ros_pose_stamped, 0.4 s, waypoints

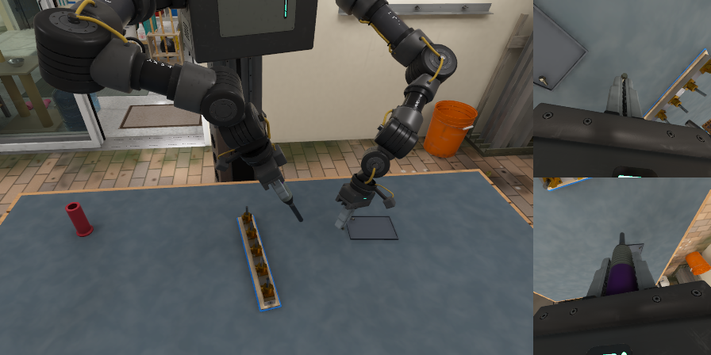R 481 -76 265, 0 43 -90, -99 12 6, 31. L 492 118 75, 9 -40 -91, 24 -88 41, 3. Camera 1005 -327 777, -71 29 -64, 37 93 1
right_pose: {position: {x: 0.4806, y: -0.0759, z: 0.2655}, orientation: {x: -0.643, y: 0.733, z: 0.169, w: 0.145}}
right_gripper: {position: 0.0314}
left_pose: {position: {x: 0.4925, y: 0.1176, z: 0.0752}, orientation: {x: 0.970, y: 0.128, z: 0.017, w: 0.207}}
left_gripper: {position: 0.0026}

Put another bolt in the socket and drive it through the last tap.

right_pose: {position: {x: 0.4805, y: -0.0760, z: 0.2664}, orientation: {x: -0.643, y: 0.733, z: 0.169, w: 0.146}}
right_gripper: {position: 0.0004}
left_pose: {position: {x: 0.4870, y: 0.0848, z: 0.0818}, orientation: {x: 0.954, y: -0.166, z: 0.072, w: 0.239}}
left_gripper: {position: 0.0004}
